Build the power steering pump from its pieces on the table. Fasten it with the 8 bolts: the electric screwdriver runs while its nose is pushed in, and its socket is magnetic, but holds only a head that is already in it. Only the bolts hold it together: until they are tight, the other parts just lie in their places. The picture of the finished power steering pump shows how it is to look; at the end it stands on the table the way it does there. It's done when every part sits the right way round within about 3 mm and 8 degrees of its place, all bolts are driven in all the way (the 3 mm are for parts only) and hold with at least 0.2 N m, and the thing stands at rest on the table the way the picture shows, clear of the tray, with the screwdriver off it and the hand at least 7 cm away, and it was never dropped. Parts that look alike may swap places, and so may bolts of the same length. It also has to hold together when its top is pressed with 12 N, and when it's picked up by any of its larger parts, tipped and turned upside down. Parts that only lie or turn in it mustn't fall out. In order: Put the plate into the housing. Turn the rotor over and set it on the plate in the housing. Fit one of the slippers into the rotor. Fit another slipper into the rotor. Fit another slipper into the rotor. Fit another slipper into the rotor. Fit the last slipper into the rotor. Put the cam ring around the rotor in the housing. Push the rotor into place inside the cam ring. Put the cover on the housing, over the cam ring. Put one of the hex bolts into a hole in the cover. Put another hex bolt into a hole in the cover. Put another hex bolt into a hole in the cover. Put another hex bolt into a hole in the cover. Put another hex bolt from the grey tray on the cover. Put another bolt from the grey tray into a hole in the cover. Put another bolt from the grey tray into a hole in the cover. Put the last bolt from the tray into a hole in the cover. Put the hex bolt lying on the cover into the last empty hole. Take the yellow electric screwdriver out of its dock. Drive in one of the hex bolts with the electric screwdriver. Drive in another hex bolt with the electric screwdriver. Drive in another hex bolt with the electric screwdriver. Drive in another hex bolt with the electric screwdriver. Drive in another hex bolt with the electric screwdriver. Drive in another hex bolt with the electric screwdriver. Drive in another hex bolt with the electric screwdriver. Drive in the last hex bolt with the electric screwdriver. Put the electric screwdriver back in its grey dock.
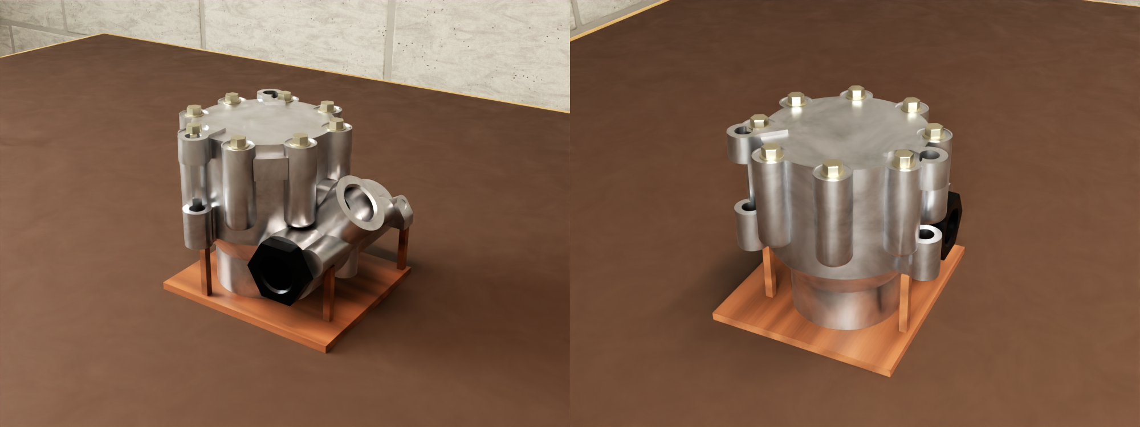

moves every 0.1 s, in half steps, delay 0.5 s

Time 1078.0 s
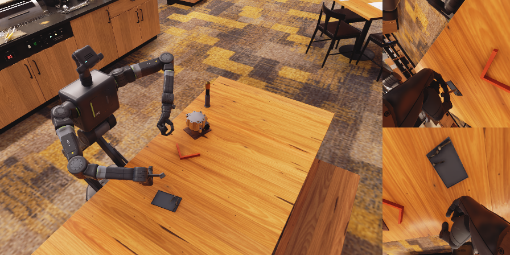C542 R441810504502538593503592462005t518532607i518562608m507543574r490540566l479539560e359766478 L465798569549548428584452525000t518464606i520449608m507455563r490457556l478458551e451739682

R519508477469486477500 L561494567493470528500
R517508477469484477500 L561492567493470526500
R517508477469486477500 L559492565493470526500
R517510477469486477500 L555496557493472524500
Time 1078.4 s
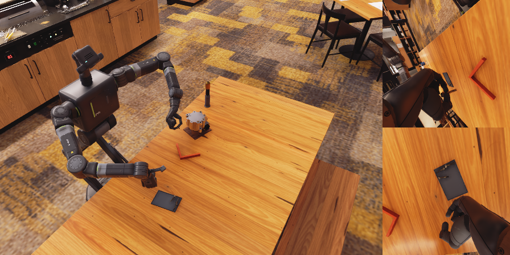C542 R445813499500556583522581445005t518532607i518562608m507543574r490540566l479539560e359765477 L478797582554554436584470545000t518464606i520449608m507455563r490457556l478458551e444743692

R519512479471486477500 L546502548495476520500e494496506
R517512479471484477500 L529518529497484514500
R517510479469484477500 L511530513
R515512479469486477500 L500528502
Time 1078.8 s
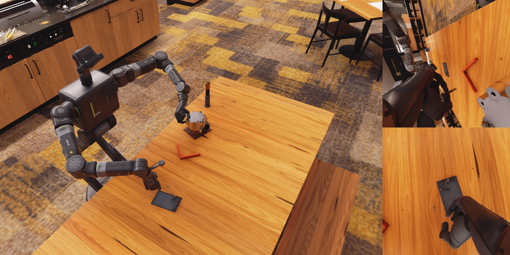C542 R449815494502572569540563433005t518532607i518562608m507543574r490540566l479539560e357764476 L490797596555562444577488563000t518464606i520449608m507455563r490457556l478458551e440744697

R517508479469486477500
R515508477469486477500e486508489
R515510477469486477500 L496496500e500498502
R515512477469486477500
